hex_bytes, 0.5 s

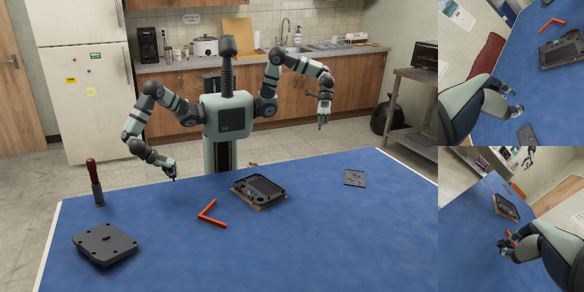R -224 738 1209, 22 97 5, 97 -21 -10, 2, tips 13 28 104, 14 48 105, 6 38 53, -9 36 47. L 442 580 1353, -1 100 1, 25 -1 97, 13, tips 13 -21 104, 13 -58 105, 6 -37 62, -8 -34 55. Base. Camera 1615, -1 44 90, 100 3 0

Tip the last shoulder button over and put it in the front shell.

80D7EE7FA800800800FFF80C80080480080080080080080080080080081880B7F1800800800D4E8008008008008008008008008008008008009009D9800
